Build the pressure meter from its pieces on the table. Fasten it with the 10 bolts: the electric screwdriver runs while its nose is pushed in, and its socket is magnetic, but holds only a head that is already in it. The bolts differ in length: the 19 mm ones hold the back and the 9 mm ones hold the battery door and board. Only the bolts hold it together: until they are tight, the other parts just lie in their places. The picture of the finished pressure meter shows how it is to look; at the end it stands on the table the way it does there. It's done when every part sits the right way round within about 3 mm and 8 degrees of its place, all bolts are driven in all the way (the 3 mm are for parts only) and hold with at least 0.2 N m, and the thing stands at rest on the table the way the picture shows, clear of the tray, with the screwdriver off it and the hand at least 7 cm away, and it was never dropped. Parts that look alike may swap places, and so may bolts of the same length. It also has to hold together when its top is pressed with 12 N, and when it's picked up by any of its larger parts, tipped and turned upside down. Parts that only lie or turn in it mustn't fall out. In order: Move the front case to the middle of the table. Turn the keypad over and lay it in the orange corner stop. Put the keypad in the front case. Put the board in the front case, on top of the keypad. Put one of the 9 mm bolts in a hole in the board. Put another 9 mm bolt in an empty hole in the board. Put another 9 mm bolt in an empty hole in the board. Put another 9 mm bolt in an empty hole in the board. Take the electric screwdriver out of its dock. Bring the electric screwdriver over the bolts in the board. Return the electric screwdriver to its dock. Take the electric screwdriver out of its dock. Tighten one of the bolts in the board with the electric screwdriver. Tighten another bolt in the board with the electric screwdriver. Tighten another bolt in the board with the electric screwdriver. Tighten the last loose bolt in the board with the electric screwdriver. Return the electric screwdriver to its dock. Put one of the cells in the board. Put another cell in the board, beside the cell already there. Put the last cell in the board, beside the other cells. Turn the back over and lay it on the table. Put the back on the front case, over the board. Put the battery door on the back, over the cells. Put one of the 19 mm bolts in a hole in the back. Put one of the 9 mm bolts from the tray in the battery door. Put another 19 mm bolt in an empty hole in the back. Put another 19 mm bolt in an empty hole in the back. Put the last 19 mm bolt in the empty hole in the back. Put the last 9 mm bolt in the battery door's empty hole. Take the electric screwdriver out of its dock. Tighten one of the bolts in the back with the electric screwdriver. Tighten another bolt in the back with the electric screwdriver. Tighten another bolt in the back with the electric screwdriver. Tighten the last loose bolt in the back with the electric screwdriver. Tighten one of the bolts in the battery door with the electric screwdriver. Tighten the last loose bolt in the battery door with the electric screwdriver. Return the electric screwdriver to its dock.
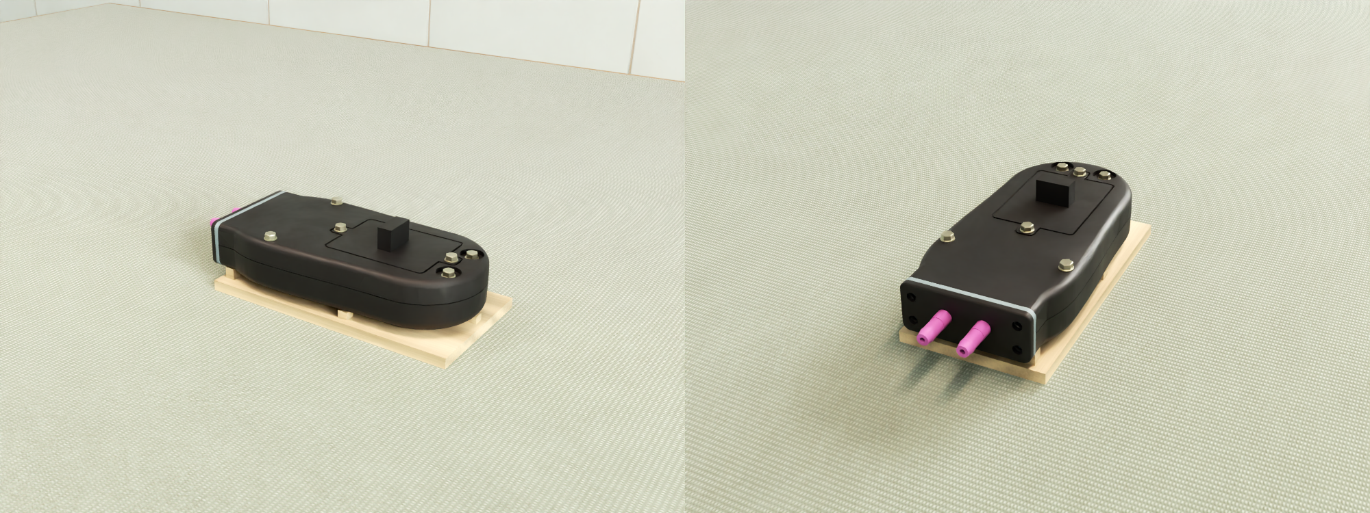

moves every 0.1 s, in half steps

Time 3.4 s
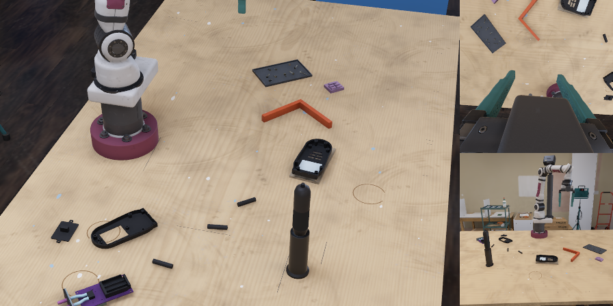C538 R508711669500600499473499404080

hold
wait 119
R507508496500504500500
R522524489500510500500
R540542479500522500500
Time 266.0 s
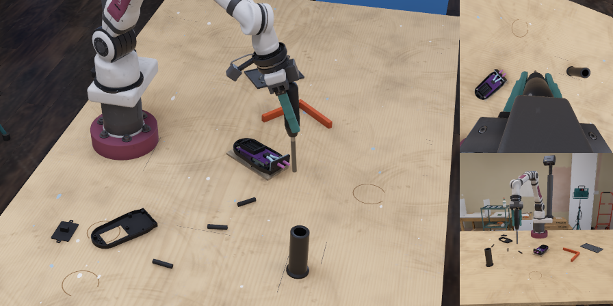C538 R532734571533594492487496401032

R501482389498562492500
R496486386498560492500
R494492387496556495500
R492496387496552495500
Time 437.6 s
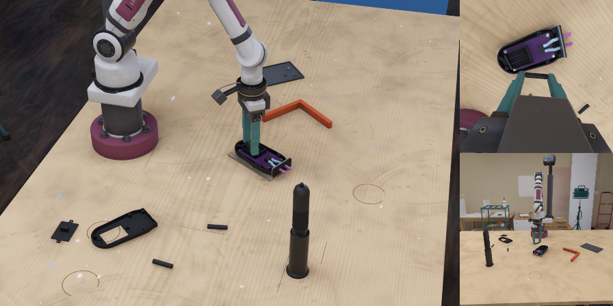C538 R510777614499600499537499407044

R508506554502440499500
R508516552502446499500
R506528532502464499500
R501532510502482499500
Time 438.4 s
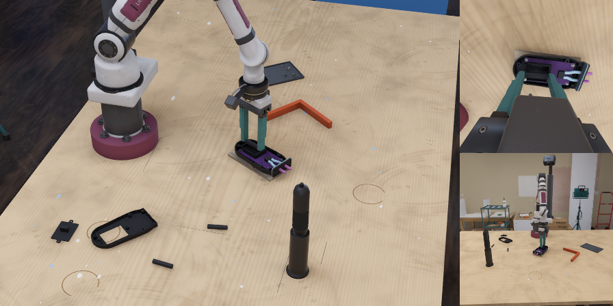C538 R511783624500600499571500429044

hold
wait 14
R502502499500502500500
R502506499500504500500
R501506502500504500500
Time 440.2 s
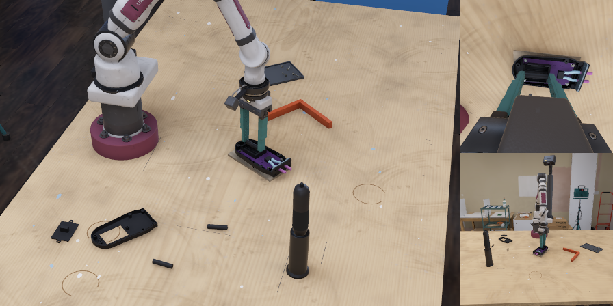C538 R511784623500600499569500428044

R501504502
R500504500
hold
R500502500
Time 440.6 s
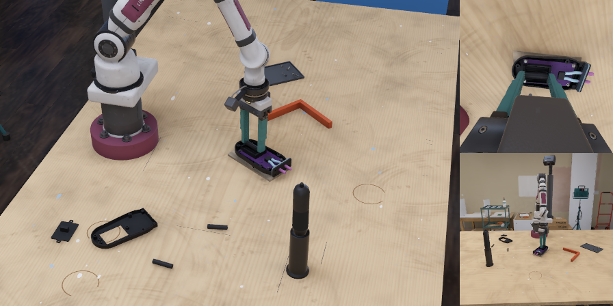C538 R511784624500600499569500428044

R501502497
hold
R503500497
hold
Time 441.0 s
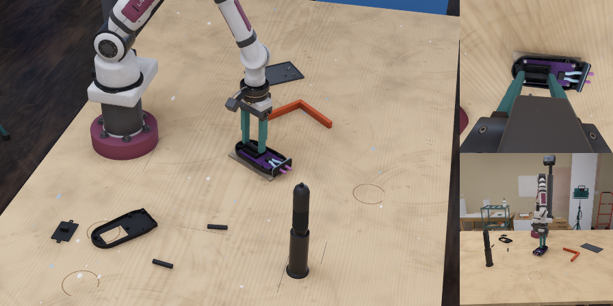C538 R512785623500600499569500428044

hold
R500502500
R500504500
R500506500
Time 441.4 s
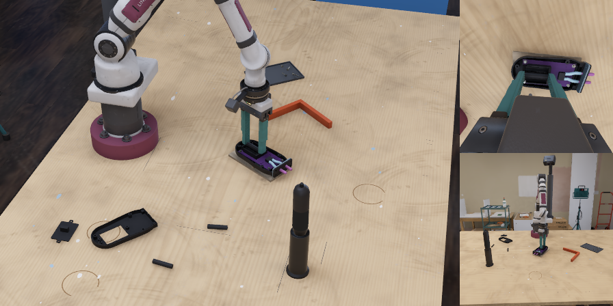C538 R512785623500600499569500428044

R500506500
R500504500
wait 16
R500502500
R500500500500500500514
R502500499500500500505
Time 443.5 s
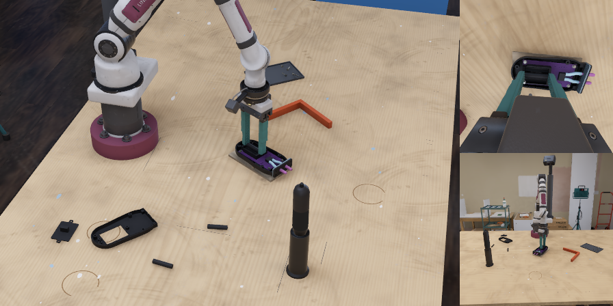C538 R512786623500600499569500428048

hold
hold
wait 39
R500490500
R500470500500498500500
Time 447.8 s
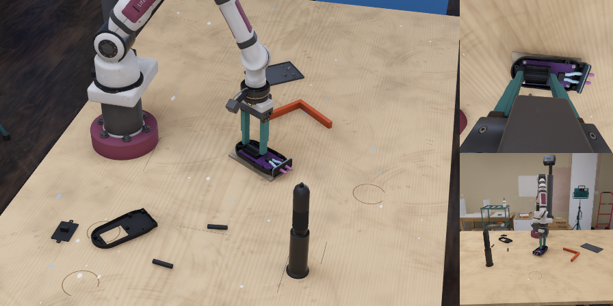C538 R512785623500600499569500428049

R495456485500492500500
R487458458500484500500
R479472433500474500505
R476490417500468500500
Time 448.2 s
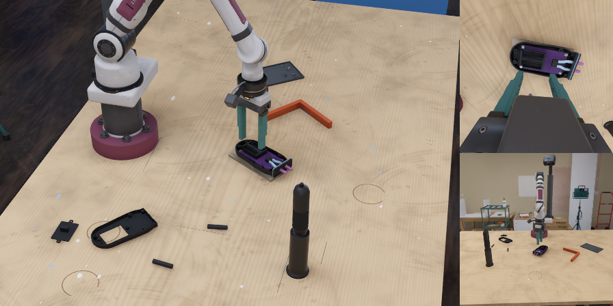C538 R510777615500600500577499436049

R474504410498466501500
R470512409498464501500
R468518409498462501500
R468522409498462501500
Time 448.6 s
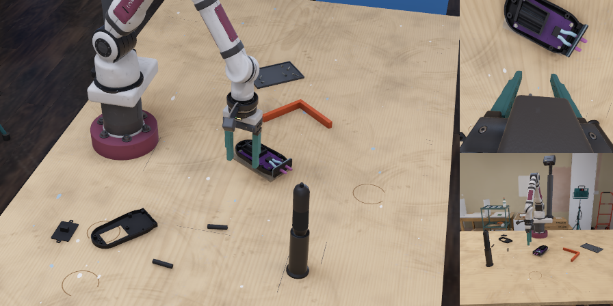C538 R504779597501600501591499457054

R470524409496464501500
R473526414496468501500
R476526422496472501500
R481526431498478501500
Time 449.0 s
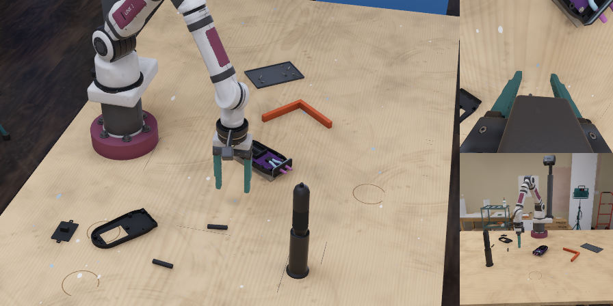C538 R499784579501600500598500480054

R484526442498484501500
R485526459
R489520472496496499500
R496510487
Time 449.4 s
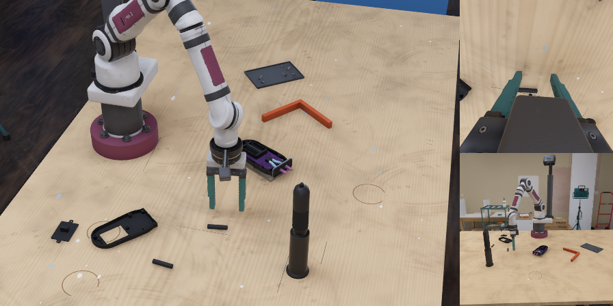C538 R496789570501600500599499487054

R499504496
R500502500500500500500
R500500500
hold
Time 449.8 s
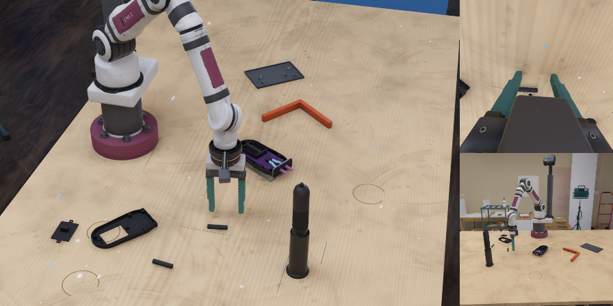C538 R496789570501600500599499488054

hold
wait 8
R498500494
R487504471500498500500
R476508449
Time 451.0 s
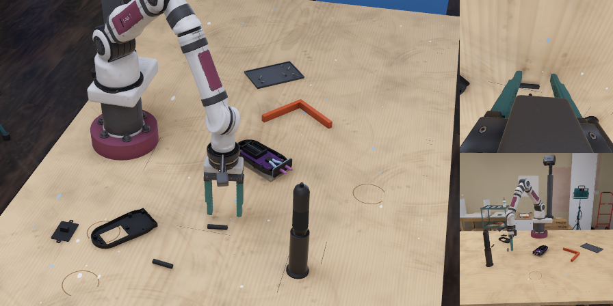C538 R494790566501600500599499489054

R475508453
R484508467
R490508482
R495506491
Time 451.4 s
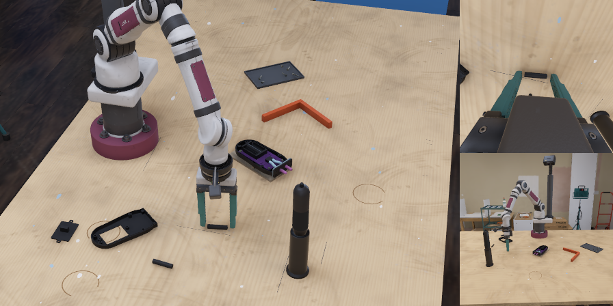C538 R491791560501600500599499489054

R499504498
R500504500
R500504500
R500502500500500500460
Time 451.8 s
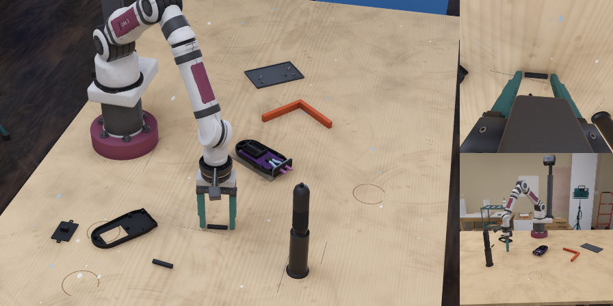C538 R491792560501600500599499489054

R500502500500500500460
R500502500500500500460
R500500500500500500460
R500500500500500500490
R500500500500500500490
R500500500500500500490
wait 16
R500496500
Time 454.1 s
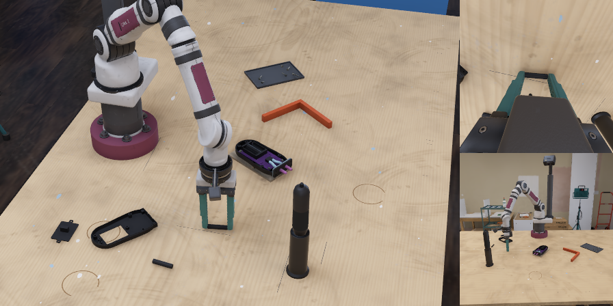C538 R491792560501600500599499489044

R503476501500502500500
R505458509500504500500
R513452534501512502500
R521456561501520502500
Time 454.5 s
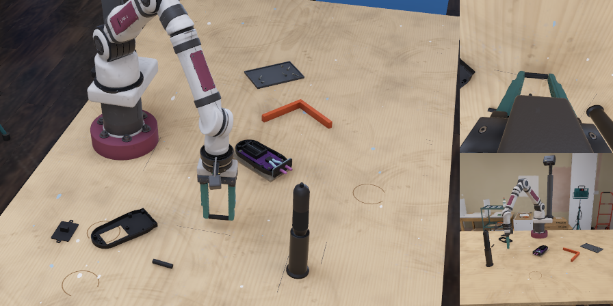C538 R492785562501600499599499485044

R525464587500524500500
R526472599502528499500
R529476602504532499500
R531480601504532501500
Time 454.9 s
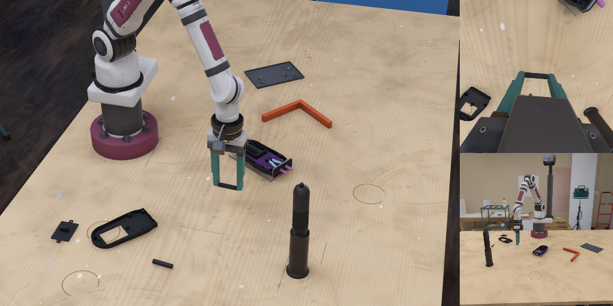C538 R497779581500600498594499465044

R531484599504534501500
R528488598504534499500
R530494597502532499500
R532500595502530499500
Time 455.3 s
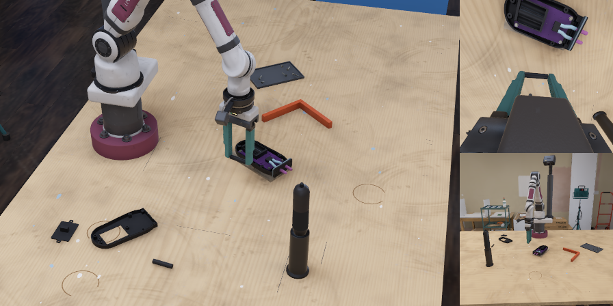C538 R503776602500600498583499444044

R530504589504528499500
R525508582504524499500
R521516567504518499500
R515524548504512499500
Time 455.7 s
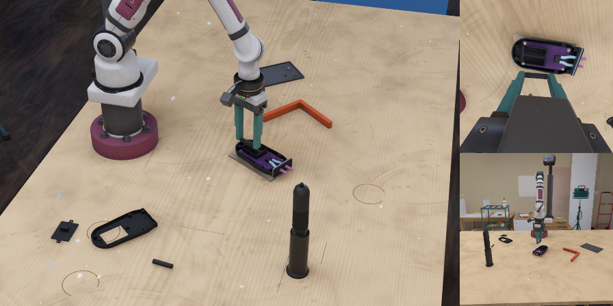C538 R509777618500600498572499431044

R507532523502508499500
R502532506
R498520501
hold
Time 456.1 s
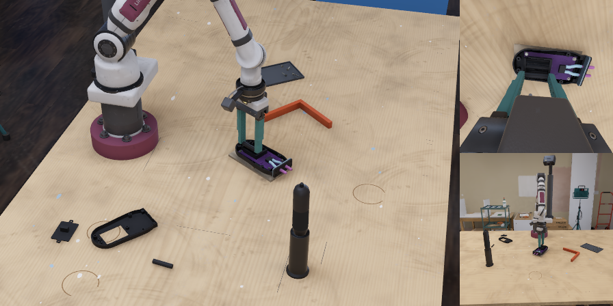C538 R509783621500600499570499428044

hold
hold
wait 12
R502500499
R504502499502502499500
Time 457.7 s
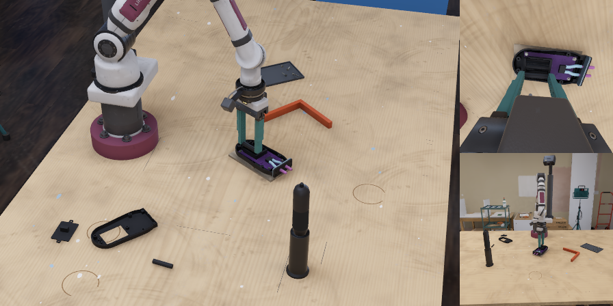C538 R510783621500600499570499428044

R504502499
R504504499
R502504499
R500504500
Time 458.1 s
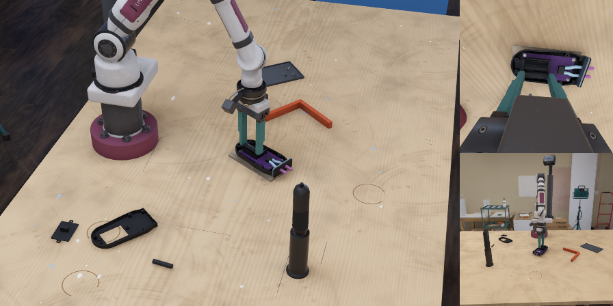C538 R510784621500600500569500428044

hold
R500504500
R498504501
hold
R497504503
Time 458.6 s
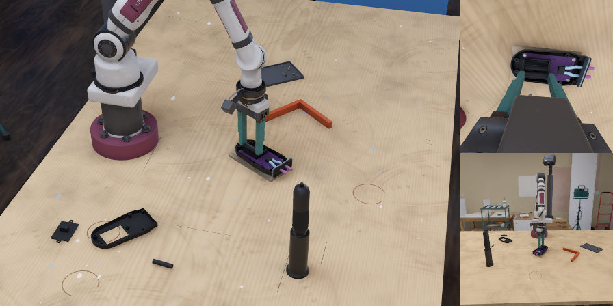C538 R510784621501600499569499428044

hold
hold
R498504501
hold
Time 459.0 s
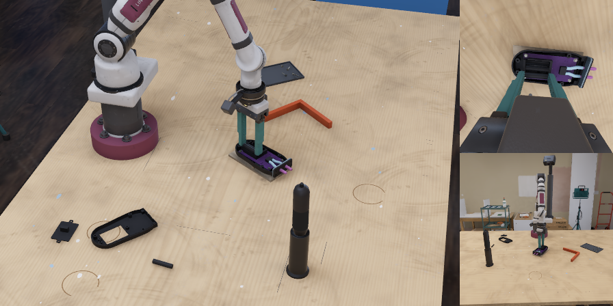C538 R510785621500600500569500428044

R498504501
R501504502
R501506502
R500504500
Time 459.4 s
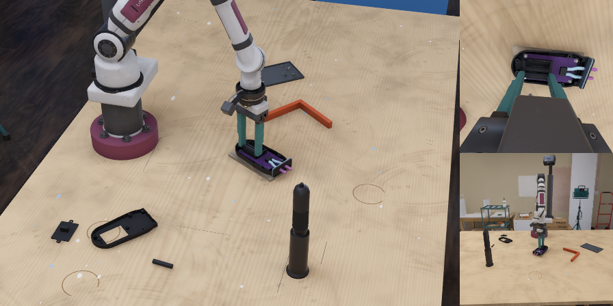C538 R510786621500600500569500428044

hold
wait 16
R500500500500500500515
R500500500500500500505
hold
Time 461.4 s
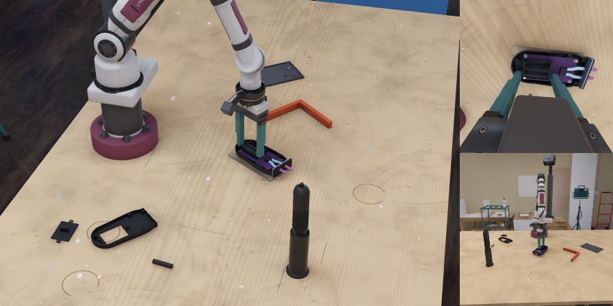C538 R510786621500600500569500428057

hold
hold
hold
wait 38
R500494500
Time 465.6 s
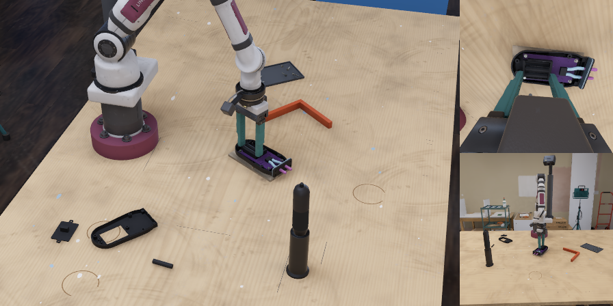C538 R510786621500600500569500428049

R500474500
R502458493500498500500
R503456463501494502500
R500464431501492502505
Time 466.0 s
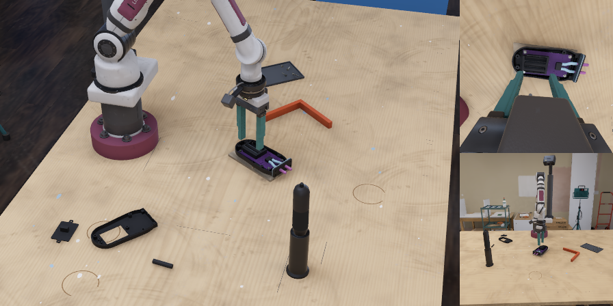C538 R510779618500600500570500429049

R492478408500490500500
R484490400498488501500
R477498400498486501500
R475500399498486501500
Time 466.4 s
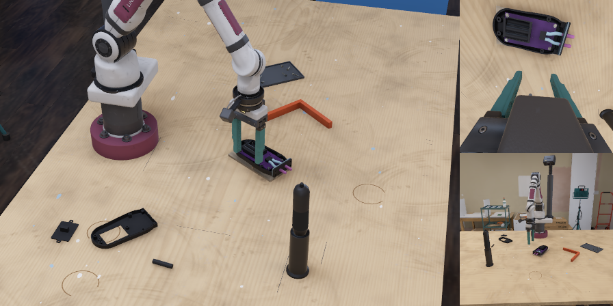C538 R507775599500600501576500435054

R471502400498486501500
R465506400496484501500
R459512402496484501500
R455516403496484501500
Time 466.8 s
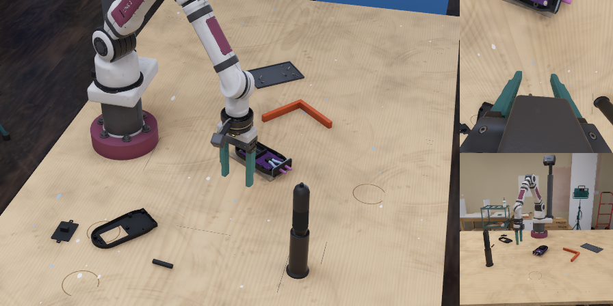C538 R500777578500600501583501444054

R450516407496484499500
R444516408497486499500
R438518415498486501500
R433520420496486501500
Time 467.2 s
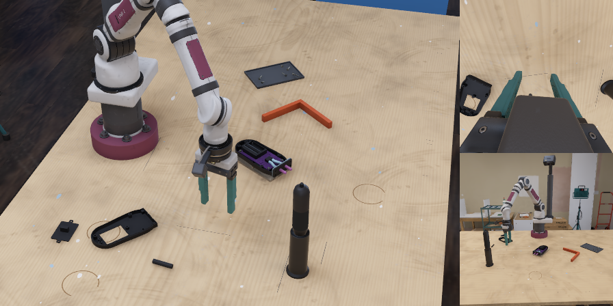C538 R489780560501600501588500453054

R431522427496488501500
R434524435498490501500
R439526444499492503500
R447526451497494503500
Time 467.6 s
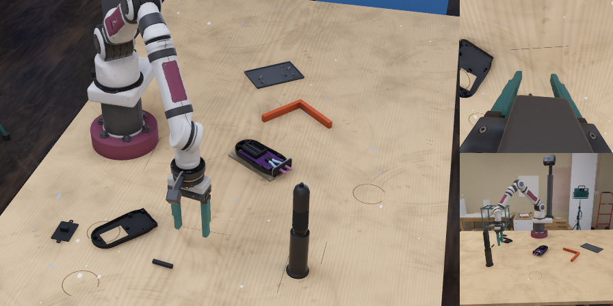C538 R476785546501600501592500460054

R460524460496496501500
R472522471
R485514486498498501500
hold
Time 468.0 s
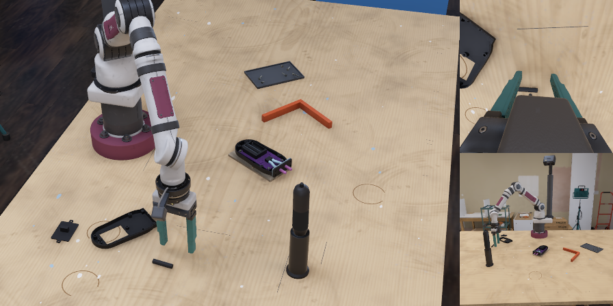C538 R469789540501600500592499462054

hold
hold
hold
hold
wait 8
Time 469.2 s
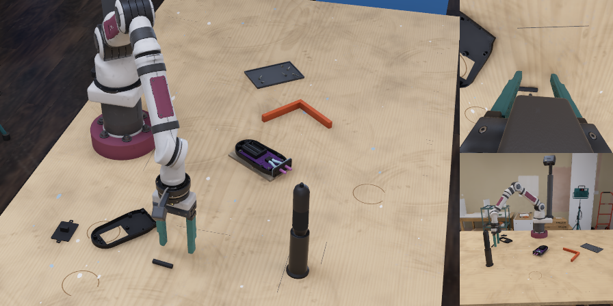C538 R469789540500600499593499462054

R496502493
R477506474
R462510457
R465510461
